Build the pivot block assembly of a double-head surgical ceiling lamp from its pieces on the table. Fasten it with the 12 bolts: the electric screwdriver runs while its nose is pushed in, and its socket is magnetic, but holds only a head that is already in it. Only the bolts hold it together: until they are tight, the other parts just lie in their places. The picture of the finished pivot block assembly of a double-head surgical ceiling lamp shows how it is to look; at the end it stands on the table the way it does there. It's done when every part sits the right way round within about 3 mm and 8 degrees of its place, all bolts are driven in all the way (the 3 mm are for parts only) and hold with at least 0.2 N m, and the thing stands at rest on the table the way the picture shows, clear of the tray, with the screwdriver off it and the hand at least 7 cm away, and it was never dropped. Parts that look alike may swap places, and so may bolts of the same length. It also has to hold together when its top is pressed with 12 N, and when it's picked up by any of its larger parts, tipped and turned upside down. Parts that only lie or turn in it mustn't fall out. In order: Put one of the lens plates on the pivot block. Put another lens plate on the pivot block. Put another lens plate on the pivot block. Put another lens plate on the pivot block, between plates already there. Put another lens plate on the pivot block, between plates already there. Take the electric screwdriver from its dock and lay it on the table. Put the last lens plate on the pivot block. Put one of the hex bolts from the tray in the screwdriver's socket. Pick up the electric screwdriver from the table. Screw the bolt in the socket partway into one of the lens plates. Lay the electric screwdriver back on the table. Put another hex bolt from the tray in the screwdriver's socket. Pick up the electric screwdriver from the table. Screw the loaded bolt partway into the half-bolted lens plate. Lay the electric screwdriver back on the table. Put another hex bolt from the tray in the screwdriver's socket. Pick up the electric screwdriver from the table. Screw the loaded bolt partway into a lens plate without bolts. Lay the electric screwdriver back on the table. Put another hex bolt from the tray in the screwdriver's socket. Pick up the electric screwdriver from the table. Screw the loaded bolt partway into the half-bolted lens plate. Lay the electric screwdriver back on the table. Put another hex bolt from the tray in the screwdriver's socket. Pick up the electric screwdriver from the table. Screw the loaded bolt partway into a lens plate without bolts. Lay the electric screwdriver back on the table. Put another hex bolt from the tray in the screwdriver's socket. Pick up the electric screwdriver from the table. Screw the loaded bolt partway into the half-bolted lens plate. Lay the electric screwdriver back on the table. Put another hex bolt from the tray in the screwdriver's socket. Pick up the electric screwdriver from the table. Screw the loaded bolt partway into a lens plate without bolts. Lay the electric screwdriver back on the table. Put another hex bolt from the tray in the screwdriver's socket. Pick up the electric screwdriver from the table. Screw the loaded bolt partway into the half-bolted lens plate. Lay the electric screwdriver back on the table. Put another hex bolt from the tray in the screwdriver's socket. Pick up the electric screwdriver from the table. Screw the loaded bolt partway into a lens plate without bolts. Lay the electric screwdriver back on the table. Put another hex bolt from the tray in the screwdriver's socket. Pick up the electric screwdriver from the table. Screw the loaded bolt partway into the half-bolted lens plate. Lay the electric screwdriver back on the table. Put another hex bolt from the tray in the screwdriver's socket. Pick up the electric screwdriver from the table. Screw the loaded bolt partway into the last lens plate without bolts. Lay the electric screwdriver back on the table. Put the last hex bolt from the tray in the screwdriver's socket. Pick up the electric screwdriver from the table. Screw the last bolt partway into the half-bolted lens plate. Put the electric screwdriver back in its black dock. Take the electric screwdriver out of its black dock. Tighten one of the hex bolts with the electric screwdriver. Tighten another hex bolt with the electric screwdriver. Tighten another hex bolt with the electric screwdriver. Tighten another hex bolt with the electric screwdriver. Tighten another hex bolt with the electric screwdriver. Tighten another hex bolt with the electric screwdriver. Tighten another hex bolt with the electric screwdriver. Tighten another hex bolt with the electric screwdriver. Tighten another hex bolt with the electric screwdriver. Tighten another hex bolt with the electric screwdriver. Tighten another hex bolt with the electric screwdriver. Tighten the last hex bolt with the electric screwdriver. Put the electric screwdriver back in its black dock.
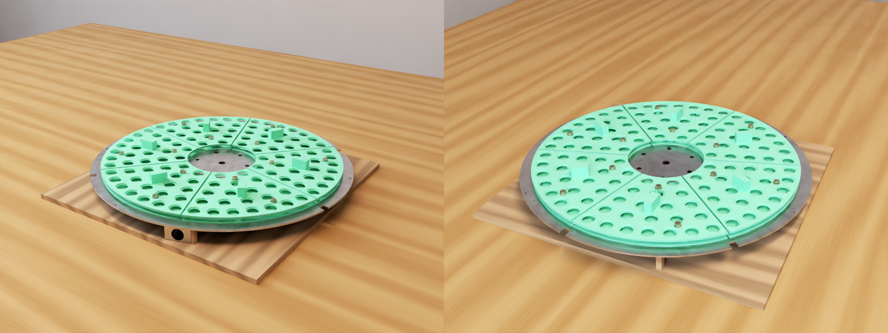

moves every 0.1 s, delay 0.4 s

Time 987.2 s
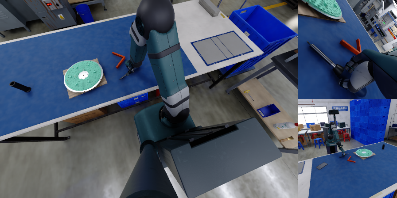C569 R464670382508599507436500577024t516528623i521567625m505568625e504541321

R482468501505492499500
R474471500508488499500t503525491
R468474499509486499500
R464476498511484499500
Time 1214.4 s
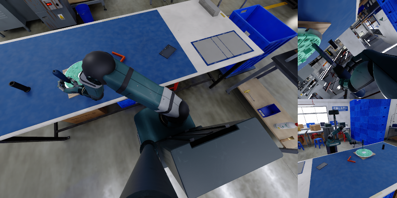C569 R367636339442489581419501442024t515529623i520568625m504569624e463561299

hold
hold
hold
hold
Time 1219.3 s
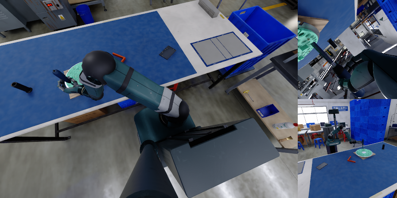C569 R367636338442490581419501442024t516529623i521568625m504568624e464560299

R500491500
R501483500
R501476500
R502474502499500500500
R510482509495502498500
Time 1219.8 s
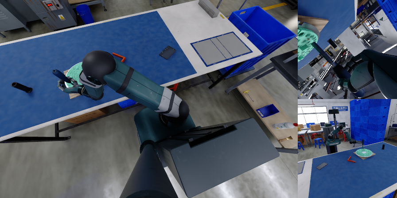C569 R367636338442490581419501442024t516529623i521568625m504568624e464560299

R520493517490504497500
R526499523486505497500
R528502527485506497500
R530503528484507497500
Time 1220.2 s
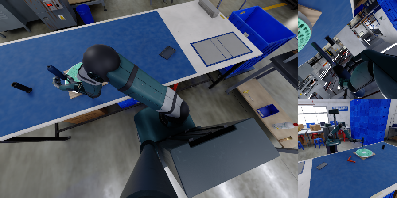C569 R368627339442491581418501442024t516529623i521568625m504568624e468555298

R530504528484508497500
R530504528484508497500
R530505527483509498500
R530505525482509498500
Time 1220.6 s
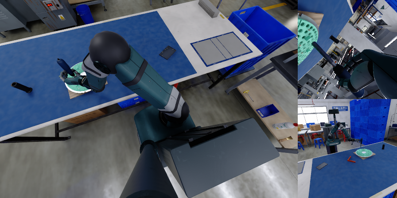C569 R379627349449510585414494449024t516529623i521568625m504568624e476548300

R530504524482510498500t500525491
R531505523482511498500
R532505523482512499500
R531505521482512500500
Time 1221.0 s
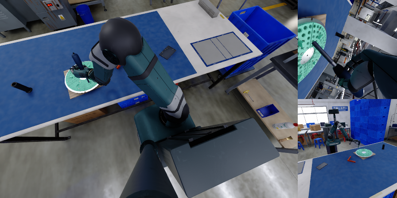C569 R391631359460533586408486463024t516529623i521568625m504568624e483542302

R531504519482513500500
R531503519482513500500
R532503519482514500500t502525490
R532504518481515500500
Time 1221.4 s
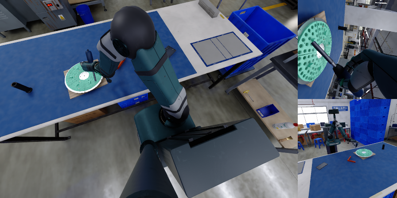C569 R405634368474555579404480482024t515529623i521568625m504568624e491538304

R532503517482516501500
R533503517482516501500
R534504516483517501500
R536505516483518502500
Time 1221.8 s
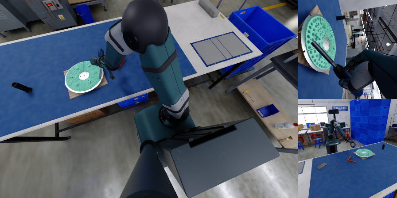C569 R418637375488575565403478507024t515529623i521568625m504568624e498535304

R538506515484518502500
R539506514485518502500
R540506513486518502500
R541508512487518502500
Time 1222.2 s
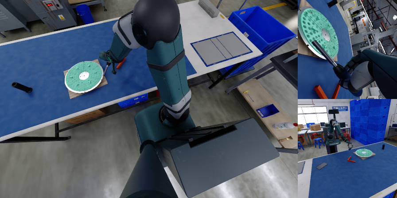C569 R432640380499589545408481535024t515529623i521568625m504568624e503533305

R543509510489518501500t503525491
R544509509490517501500
R544509507492516501500
R539512506494514501500
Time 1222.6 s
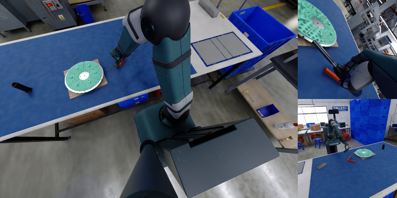C569 R448643384505597524422489562024t515529623i521568625m504568624e508532307

R533518505495512501500
R523523504496508500500
R514525503498504500500
R506522502
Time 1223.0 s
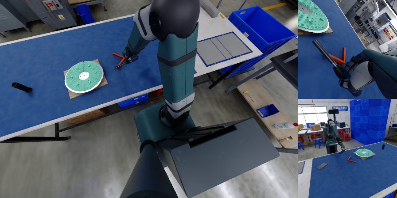C569 R465647386506599508440497580024t515529623i521568625m504568624e512532308

R503516501
R501507501
R501501500
hold
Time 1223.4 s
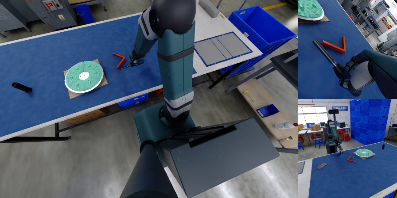C569 R473657387506600503448500585024t515529623i521568625m504568624e512534314

R501499500500500500500
hold
hold
Rt504525491
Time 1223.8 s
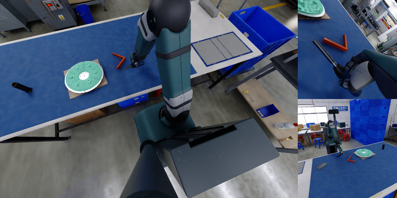C569 R473660387506600503448500585024t515529623i521568625m504568624e511536317

hold
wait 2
R500501499501498499500m500493498
R500504498502496498500t502525490
R501506497502495497500
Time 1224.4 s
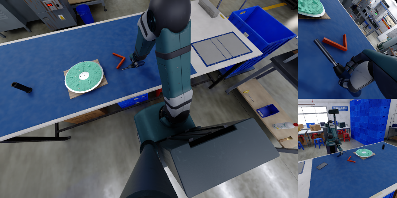C569 R473661387506600503448500585024t516529623i521568625m504568624e511536317

R501507497502495497500
R500507498
R500506499
R500505500
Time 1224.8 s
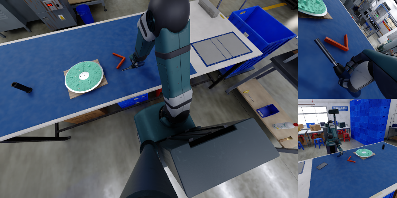C569 R473662387508600505445500583024t516529623i521568625m504568625e511536317

R501506500t502524491
R500506500
R500505499
R500505499
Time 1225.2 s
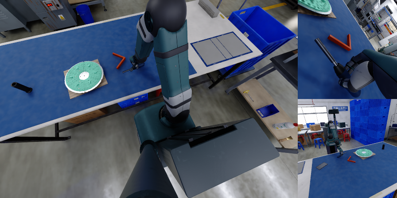C569 R473665386510599507442500581024t516530623i521568625m504568625e510537319

R501506500
R500506500
R500505500
R500505500
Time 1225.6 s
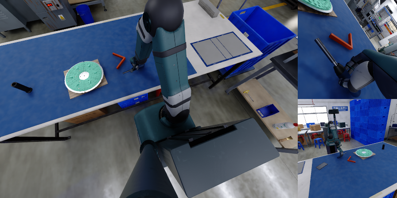C569 R473668386509599507442500581024t516529623i521568625m504568625e509539321

R500506500
hold
R500501499
Rm501493498
